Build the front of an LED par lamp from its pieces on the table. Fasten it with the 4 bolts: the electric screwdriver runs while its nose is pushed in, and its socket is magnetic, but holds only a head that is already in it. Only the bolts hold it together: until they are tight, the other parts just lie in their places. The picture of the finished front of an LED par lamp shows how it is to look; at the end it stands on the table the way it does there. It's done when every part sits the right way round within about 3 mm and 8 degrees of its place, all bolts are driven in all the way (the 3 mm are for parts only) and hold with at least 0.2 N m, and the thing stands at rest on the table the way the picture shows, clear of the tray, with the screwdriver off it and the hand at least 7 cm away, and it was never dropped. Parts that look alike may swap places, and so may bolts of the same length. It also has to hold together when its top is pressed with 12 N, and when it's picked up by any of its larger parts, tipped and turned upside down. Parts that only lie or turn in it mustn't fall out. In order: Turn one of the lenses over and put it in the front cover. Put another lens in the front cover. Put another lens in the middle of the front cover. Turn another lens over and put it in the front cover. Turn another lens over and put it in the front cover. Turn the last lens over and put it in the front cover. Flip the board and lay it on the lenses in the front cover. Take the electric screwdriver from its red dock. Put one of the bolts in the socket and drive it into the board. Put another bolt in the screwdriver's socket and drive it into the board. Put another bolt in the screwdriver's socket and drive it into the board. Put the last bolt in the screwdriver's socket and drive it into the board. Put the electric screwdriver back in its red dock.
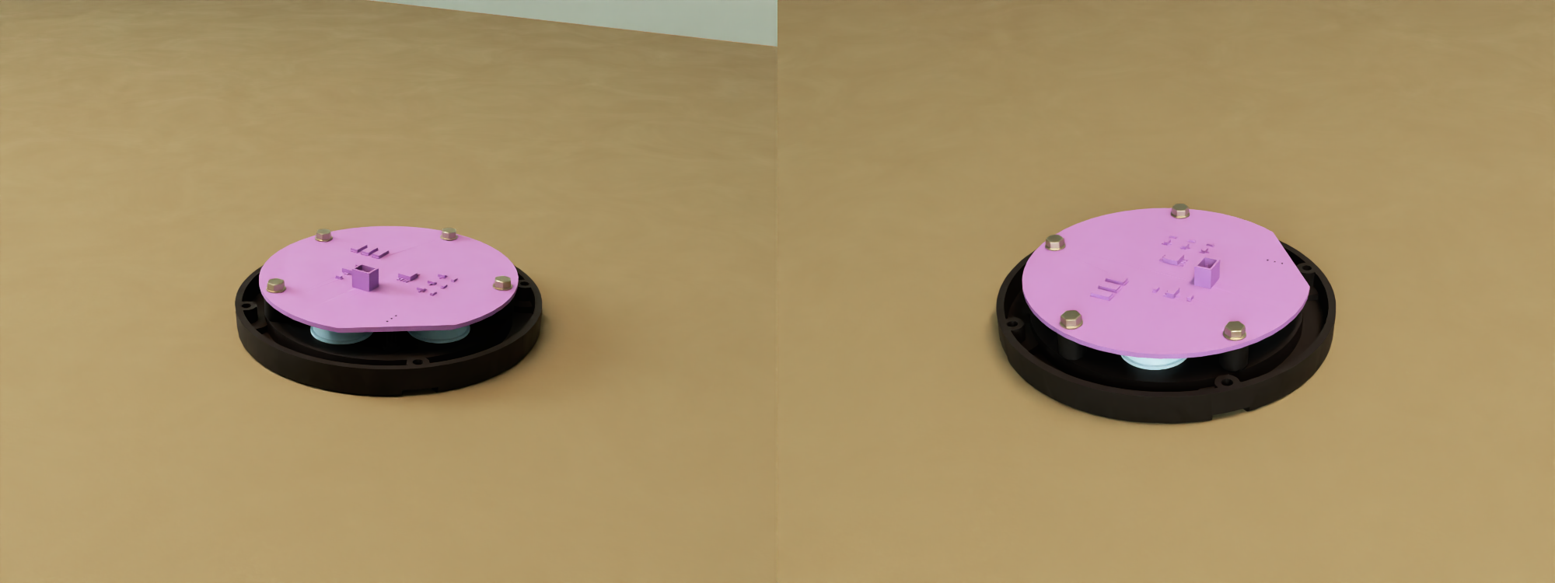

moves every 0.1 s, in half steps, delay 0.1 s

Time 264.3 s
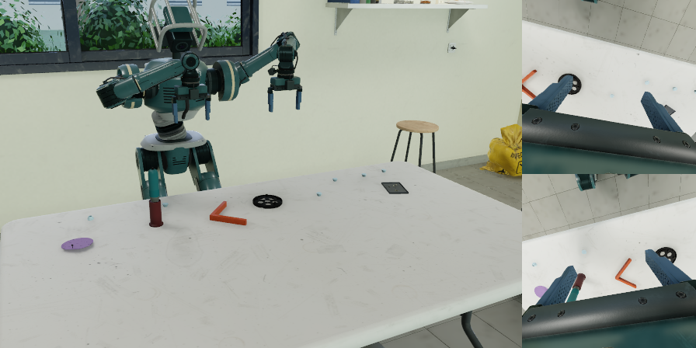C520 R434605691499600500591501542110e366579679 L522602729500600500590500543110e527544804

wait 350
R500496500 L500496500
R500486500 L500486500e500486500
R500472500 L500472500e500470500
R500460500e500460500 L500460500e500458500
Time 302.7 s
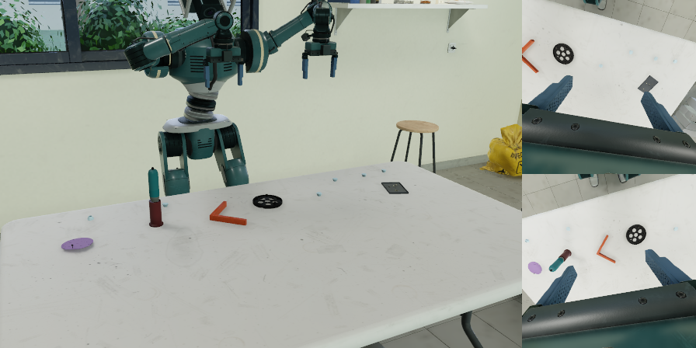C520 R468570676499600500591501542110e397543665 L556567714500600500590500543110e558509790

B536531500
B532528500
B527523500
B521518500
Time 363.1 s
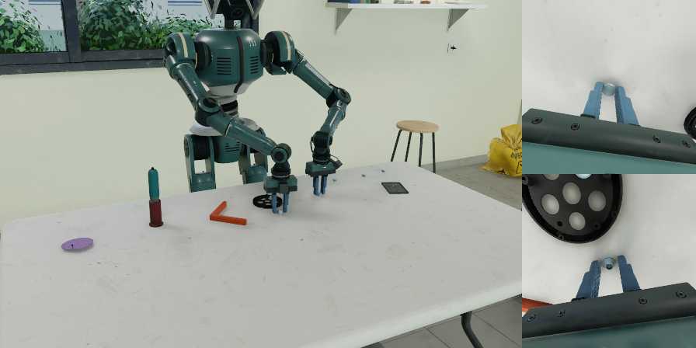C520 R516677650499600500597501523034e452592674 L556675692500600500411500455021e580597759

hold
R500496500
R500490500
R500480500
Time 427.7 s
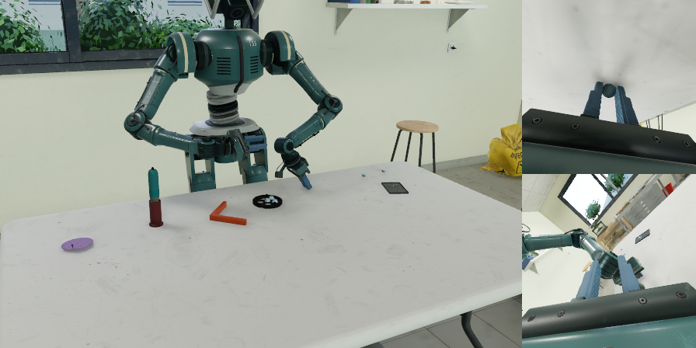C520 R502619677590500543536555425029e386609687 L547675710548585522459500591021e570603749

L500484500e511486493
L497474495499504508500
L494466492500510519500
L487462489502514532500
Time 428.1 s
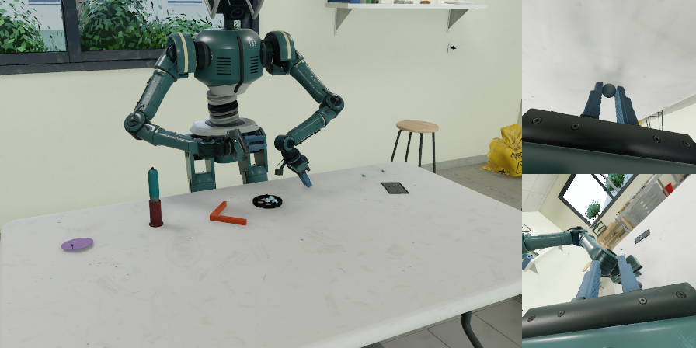C520 R502619677590500543536555425029e386609687 L547672710546586521460499592021e572600748

L481462487502520545500
L480460485502524551500
L478460484501526555500
L478462482498526556500
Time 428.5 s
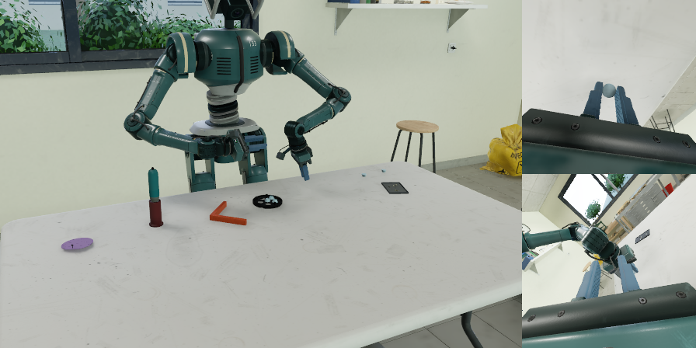C520 R502619677590500543536555425029e386609687 L544664707521596518475488596021e579594753

L480462483496526558500
L480460483493526554500
L480456483488526555500
L478454482486526554500
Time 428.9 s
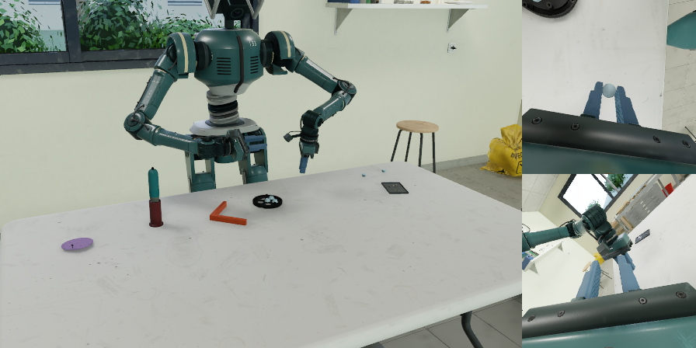C520 R502619677590500543536555425029e386609687 L539655704483598514501486599021e585589760

L478454482485526554500
L478454482482526555500
L480454483480524555500
L480452483476520553500
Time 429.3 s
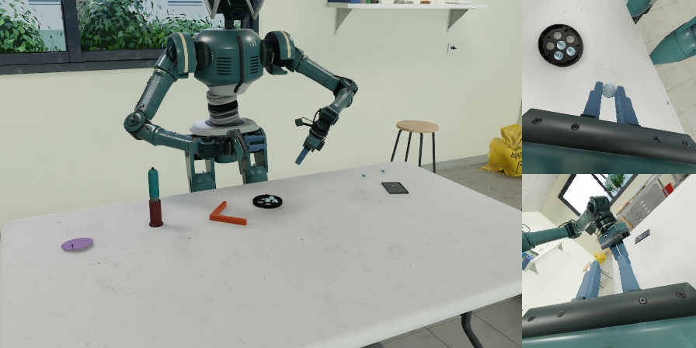C520 R502619677590500543536555425029e386609687 L535645700448585510523502597021e587587764

L481450481474518553500
L483448482472516554500
L484448484470514553500
R504496501 L487448483468512553500
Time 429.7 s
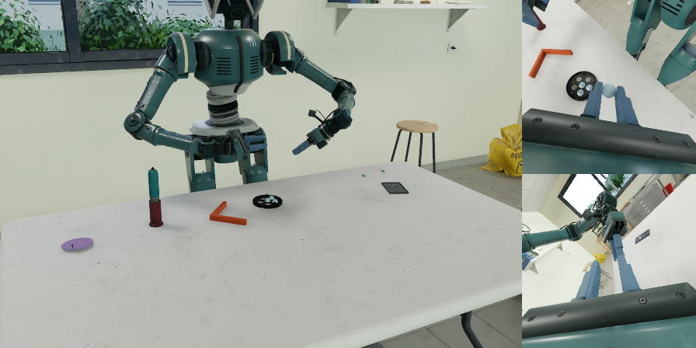C520 R502619677590500543536555425029e386609687 L531635696420559506530531590021e585591766

R507490504 L487450481469510551500
R518482510 L485448480467508550500
R531474514 L485446482465504550500
R546468521 L489446484464500551500
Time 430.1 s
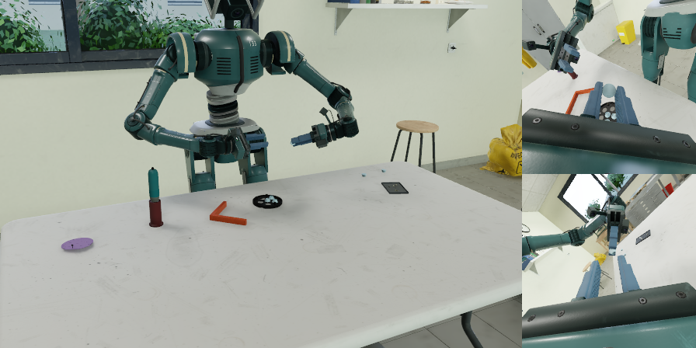C520 R504617678590500543536555424029e387609686 L528623691403525502518561577021e581597765

R556464527 L490448484466498552500
R554466528 L492452485468496546500
R545472523 L494458487472496539500
R532480517 L495470490480498529500
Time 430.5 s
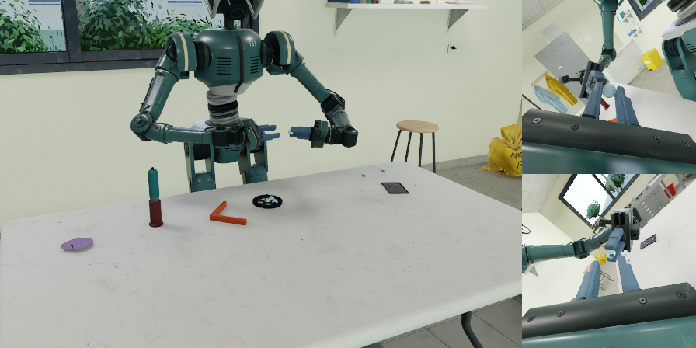C520 R515610683590500543536555425029e394609682 L526612688401488499490581558021e574605762

R522490509 L497482495487500519500
R510496503 L499490497495500509500
hold
R500500500 L498500499500500500500
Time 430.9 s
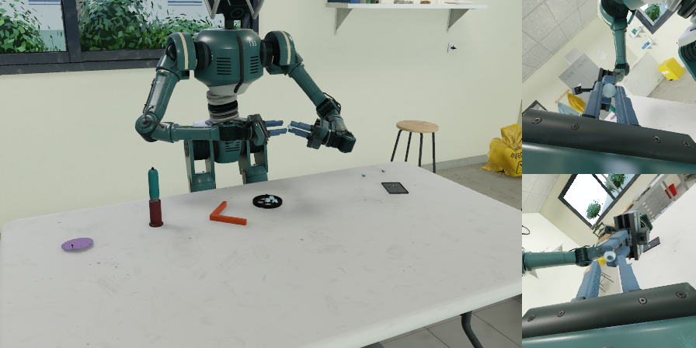C520 R520607685590500543536555425029e398609681 L525607686404472501476584550021e569608760

R500500500
hold
hold
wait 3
R504500501 L502500501
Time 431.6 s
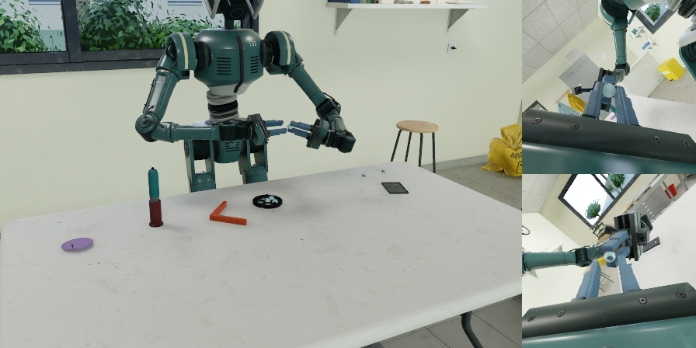C520 R520607685590500543536555425029e398609681 L525607686404472501476584550021e569608760

R510500503 L502500501499500502500
R515500507
R516500507
R518500508
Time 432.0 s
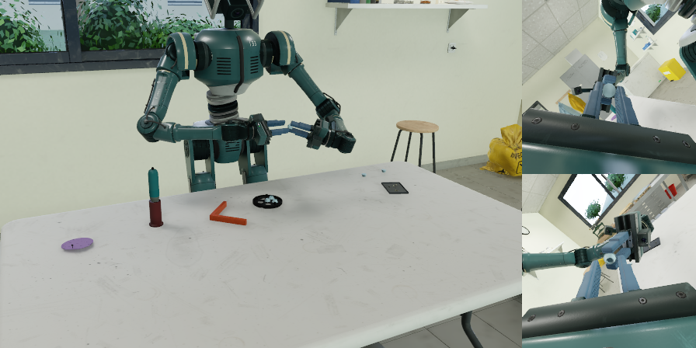C520 R522607686590500543536555424029e399609680 L525607686404472501476583549021e569608760

R516500507
R513500504
R508500502
hold
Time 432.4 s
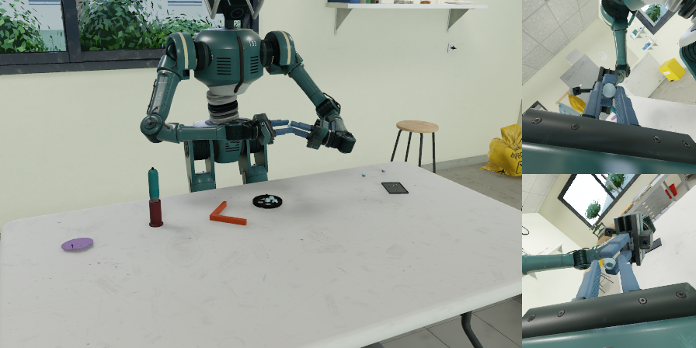C520 R525607687590500543536555425029e402609680 L525607686404472501476583549021e569608760

hold
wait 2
Le483514501
hold
hold
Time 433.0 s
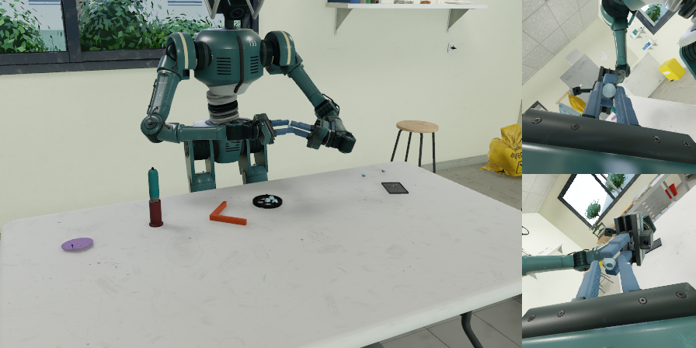C520 R525607688590500543536555425029e403609680 L525607686404472501476584549021e568609760

R503502499
hold
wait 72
R500500500500500500491
hold
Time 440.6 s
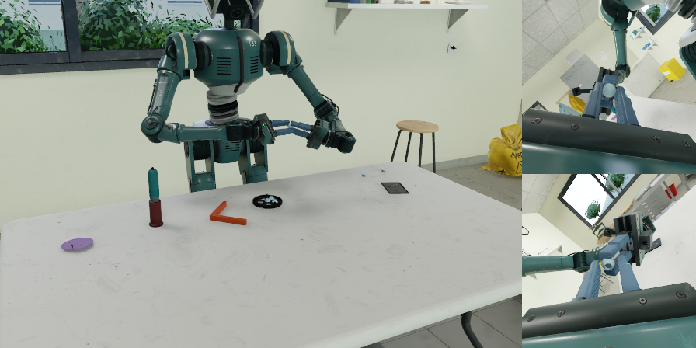C520 R526607687590500543536555425029e403610680 L525607686404472501476583549021e567610760

hold
hold
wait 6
L500498500500500500515
L500498500500500500509
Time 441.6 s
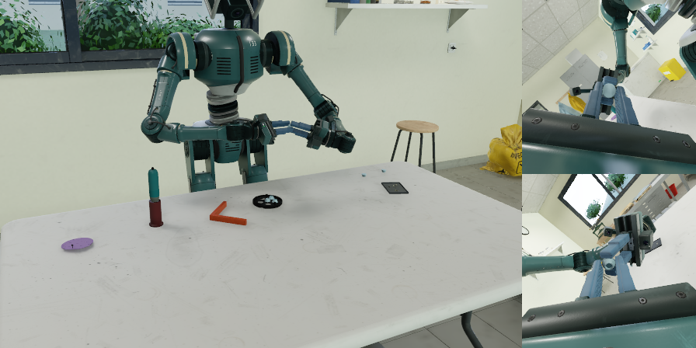C520 R526607687590500543536555425022e403610680 L525607686404472500476583549021e567610760

L500500500
hold
hold
R498500499 L504502499
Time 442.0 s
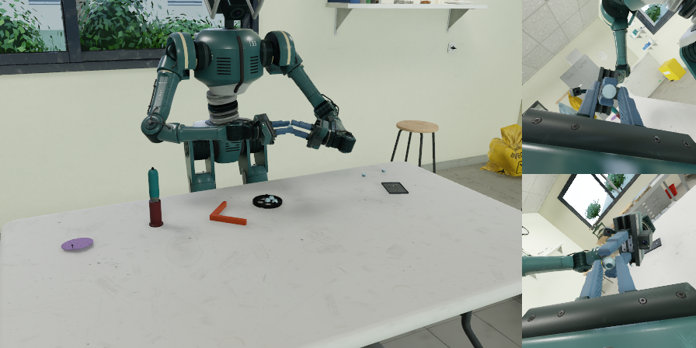C520 R526607687590500543536555425022e403610680 L525607686404472500476583549030e567610760

R496504499499500502500 L511504499
R491512495496500507500 L520508502501500496500
R484526491493500516500 L529514507502500492504
R477548486486500531500 L541524517504500482500
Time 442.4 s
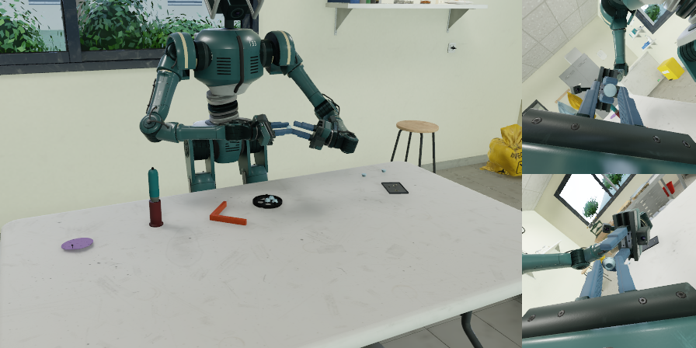C520 R524609687590504543534554423022e402609679 L528609687404474500477584550030e568609760

R474566483480500542500 L551536529507498473500
R473578481475500551500 L560548543508498463500
R471584480474500555500e509434448 L563556552510498455500
R467586479473500556500 L567558558512498451500
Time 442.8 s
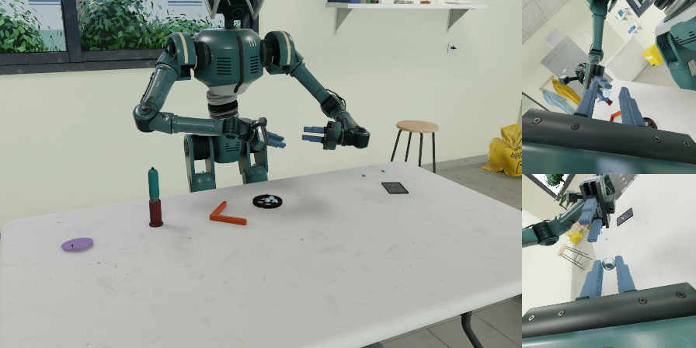C520 R519624683583539539517550415022e399596669 L540617694400496498496584554034e574605765

R466586481475500557500 L569558560514498452500
R467582479473500556500 L571556561514498452500
R465584478473500558500 L571556561512498449500
R463582477473500558500 L572556557512498449500
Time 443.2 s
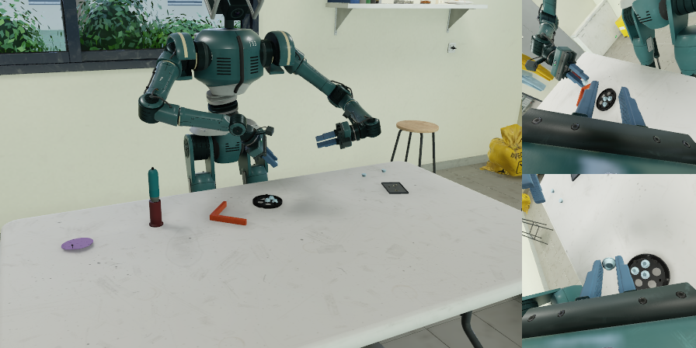C520 R511643678558576528498536407022e405586661 L555629707405532498524575562034e583596777

R462580475473500556500 L574556556512498451500
R463580473473500556500 L576556556510496451500
R466576474474500553500 L577558555508492450500
R470568482477500543500 L580558558507490452500
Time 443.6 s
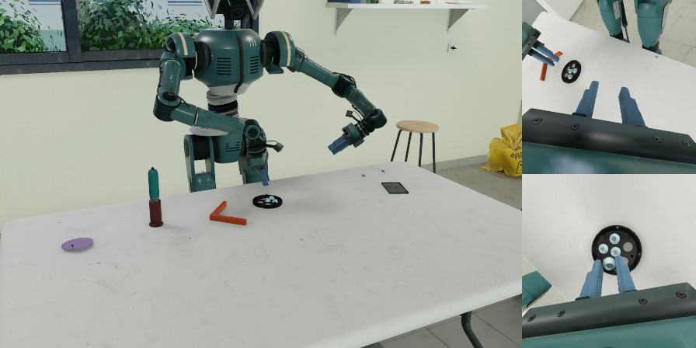C520 R503660673520597511488513402022e419584659 L571642719424565499547556568034e588587787

R477552486484500530500 L578554557507490452500
R485536493492500518500 L576550556505490451500
R494520498 L577548555504488451500
R498508499499500502500 L579548555505488451500
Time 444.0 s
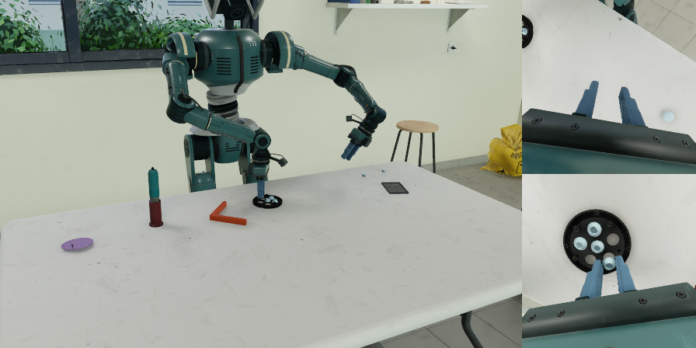C520 R499671670501600501486501401022e430586662 L588653731452588497558534575034e590578797

L578548557505488451500
L572548555505490453500
L564546550505490458500
L549542537504492468500
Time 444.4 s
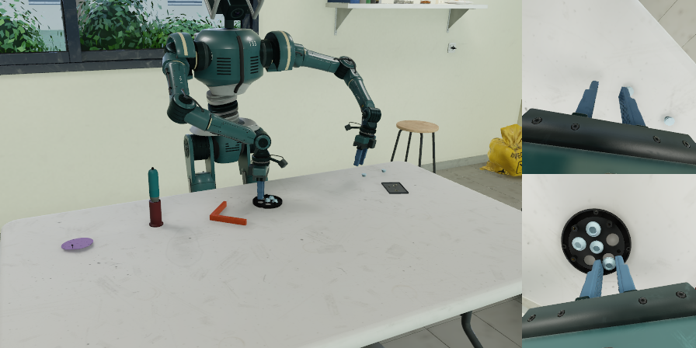C520 R499671670500600501486501401022e430587662 L605664743486599498559510580034e591569804

L534534524502496480500
L518524510501498490500
L507516504
L501508503501500498500
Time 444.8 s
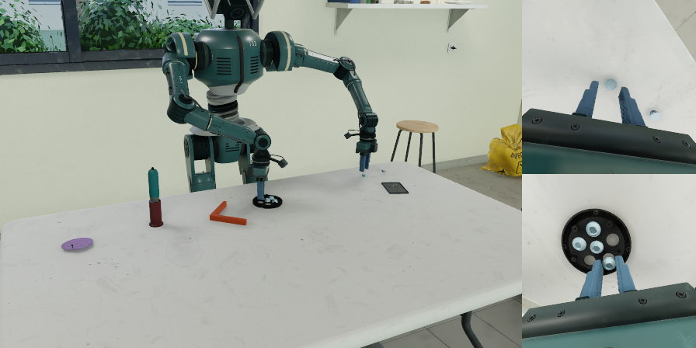C520 R499671670500600501486501401022e430587662 L611670748499600499557501582034e590570805

hold
hold
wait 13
R500502500 L502504501
R499506502 L502510501
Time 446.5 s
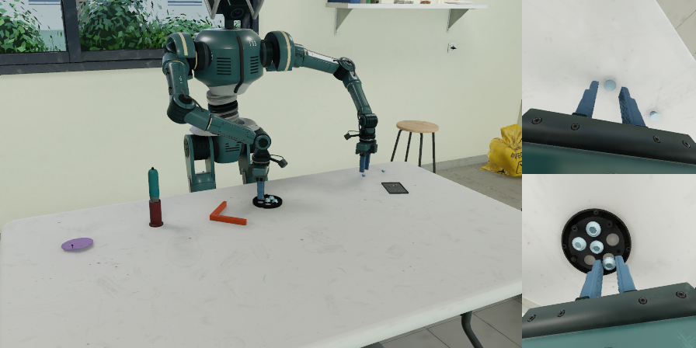C520 R499671670500600501486501401022e430587662 L611671748500600500557500582034e590571805

R499512502 L503516499
R499518502 L504520499
R499518502 L504518501
R500514500 L500512500500500500483
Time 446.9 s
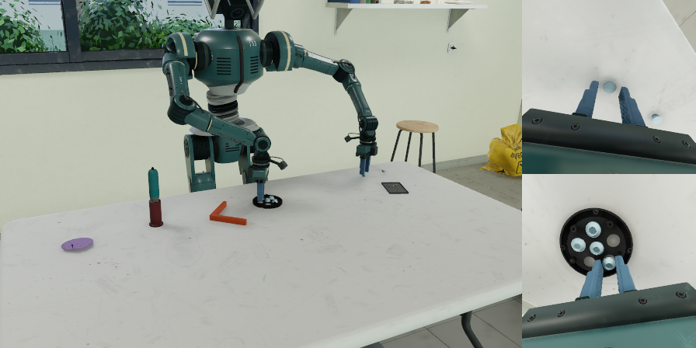C520 R499673671500600501486501401022e431588663 L612674748500600500557500582034e590574804

R500510500 L500506500
hold
hold
hold
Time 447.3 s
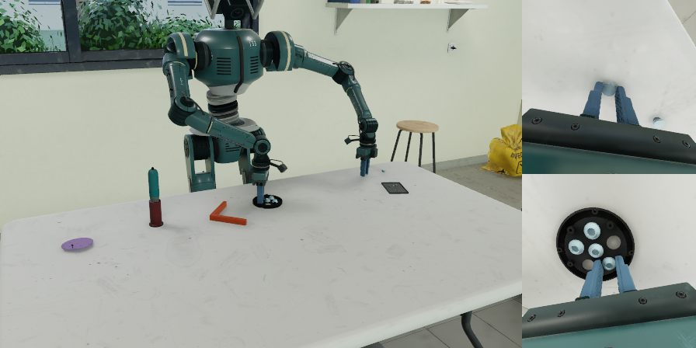C520 R499676671500600501486501401022e431589663 L612676748500600500557500582021e589575803

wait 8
R500500500
R500498500
hold
R500498500502500501500
R500502500
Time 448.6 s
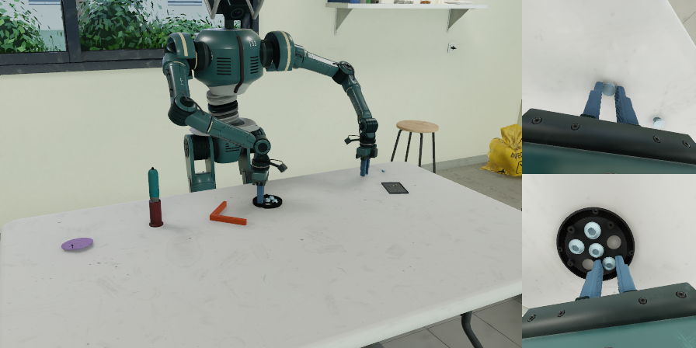C520 R499675671500600501486501401022e431589663 L612676748500600500557500582021e589575803

R500504500
R502504501
hold
R500502500
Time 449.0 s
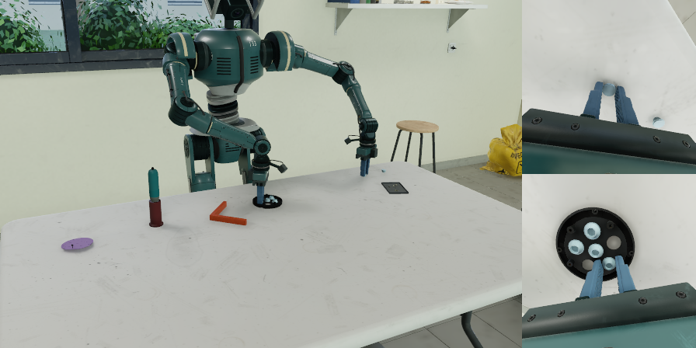C520 R499676671500600502486502401022e431589663 L612676748500600500557500582021e589575803

hold
Re494512506
hold
hold
hold
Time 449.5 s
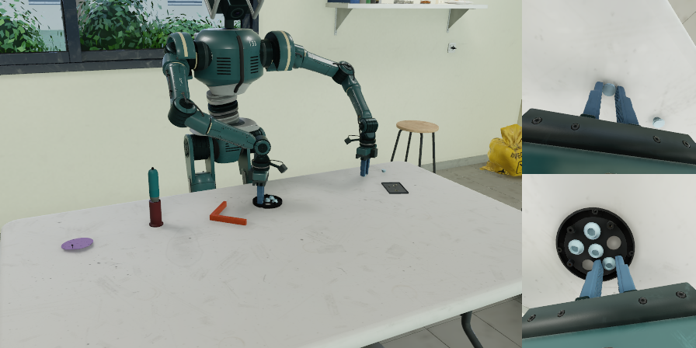C520 R499676671500600502486502401022e431590664 L612676748500600500557500582021e589575803

hold
R500502500500500500503
hold
hold
R501498498
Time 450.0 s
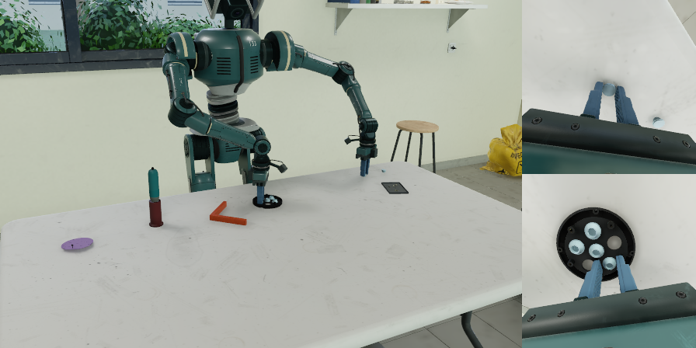C520 R499676671500600502486502401024e431590664 L612676748500600500557500582021e589575803

R501492498
R500478500
R500466500
R501466498
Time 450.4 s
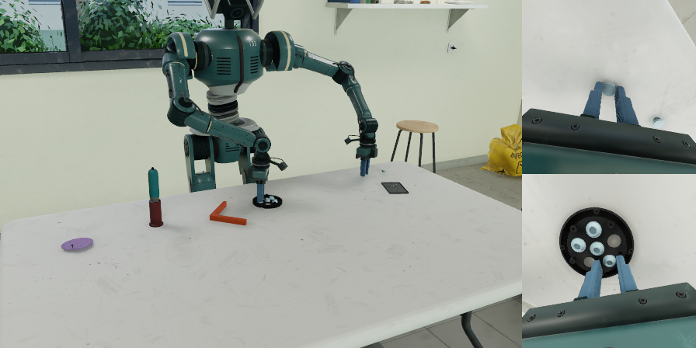C520 R499673671500600502486502401025e430589664 L612676748500600500557500582021e589575803

R500474500
R500486500
hold
R500500500
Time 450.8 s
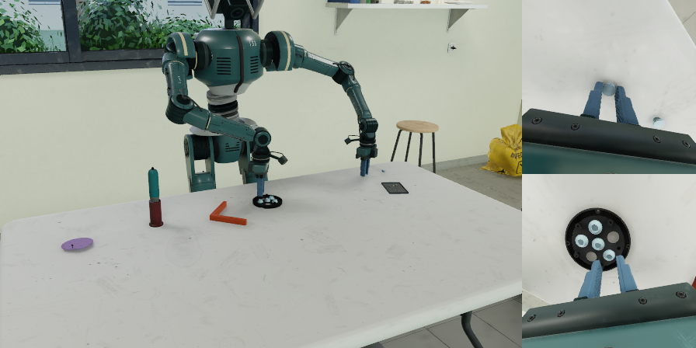C520 R499668671500600502486502401025e429587662 L612676748500600500557500582021e589575803

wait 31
L500498500
L500492500
L493482496499500504500
L483470488495500509500
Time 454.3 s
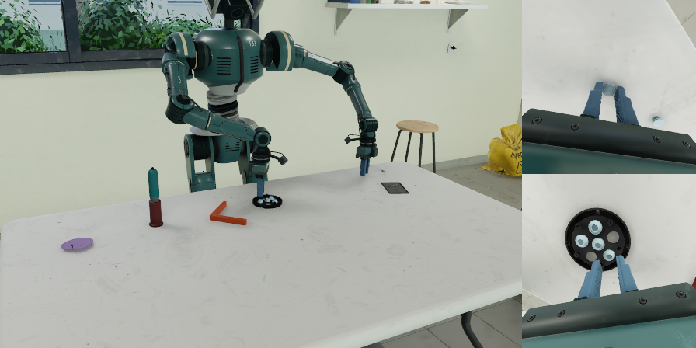C520 R499668671500600502486502401025e429587662 L611674748499600500557501582021e590574804

L468462477493500515500
L450460465490500524500
L436460452486500531500
L427460447482500534500
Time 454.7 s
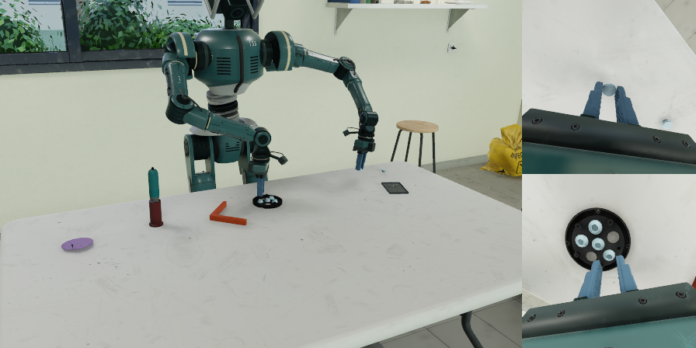C520 R499668671500600502486502401025e429587662 L603666742486599493556514582021e590570804

R502498501501500498504 L421460445484500537500
R502490501502500494500 L419458444483498539500
R505480504506500487500 L417458444483498539500
R514468509512500477500 L419456444482500536500
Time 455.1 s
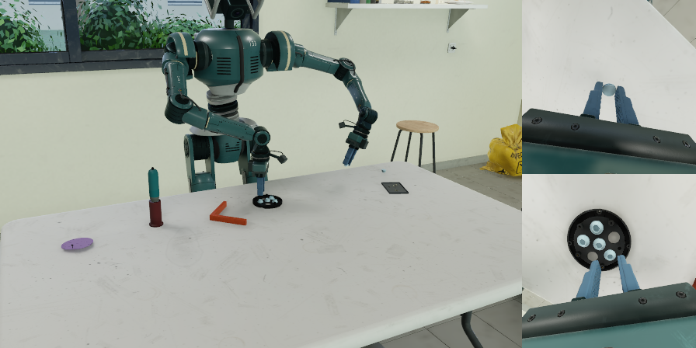C520 R499667671503600503486503401029e428587662 L586657730460590481548538579021e590571804

R521458513518500466500 L420454442482500536500
R526450517521500454500 L419452440483500539500
R531446521524500447500 L418452442483500539500e495530484
R532444523526498445500 L422452443482498536500
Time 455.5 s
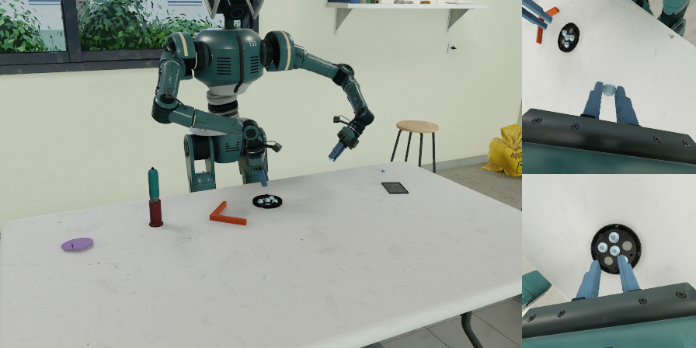C520 R504657674531594516490520403029e417586660 L568648717437572471534560573021e589577802

R530442523526498445500 L424452444482498536500
R531440521526500445500 L424452444484500537500
R529438520525500443500 L426450444484500537500
R527436521525500443500 L428450445484500537500
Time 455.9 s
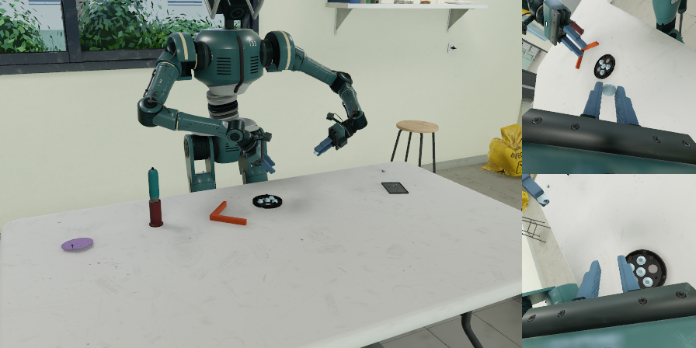C520 R511644679565569532503540408029e403590664 L551637705420548463515575564021e587585797

R527434519527500444500 L427452447481500538500
R528434518526500445500 L429452447481498538500
R526438517524500447500 L433456449484498535500
R522442518523500449500 L437460454486500531500
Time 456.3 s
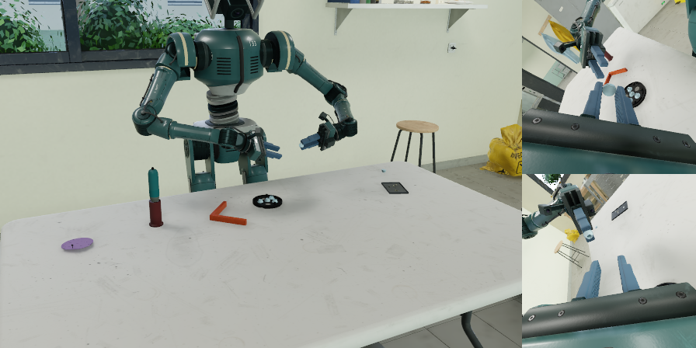C520 R517630683586530541522551417029e397600673 L536627694411519458492584554021e581597791

R515454513518500458500 L449468462487500525500
R510468509514500471500 L466476476492500518500
R506482508507500484500 L479486487496500511500
L491494495
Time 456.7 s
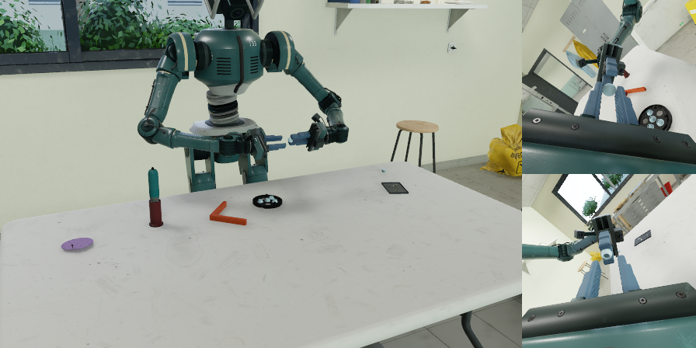C520 R519621685590501543536553423029e399612684 L526620687409500458478585548021e574606784

R501498503
hold
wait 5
R502500501
R504500501
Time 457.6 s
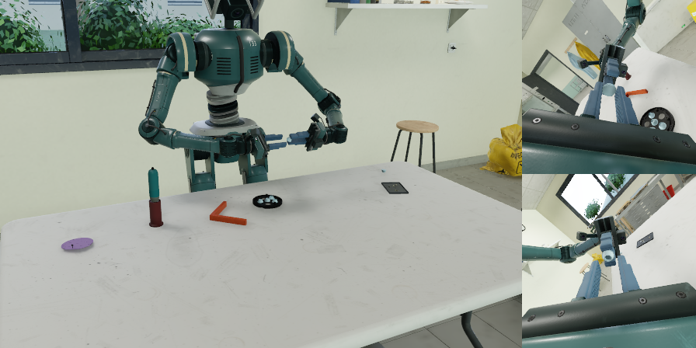C520 R520620685590500543536552423029e399613686 L525620686409499458477585547021e574607784

R510500503
R515500507
R518500510 L500500500499500502500
R518500508
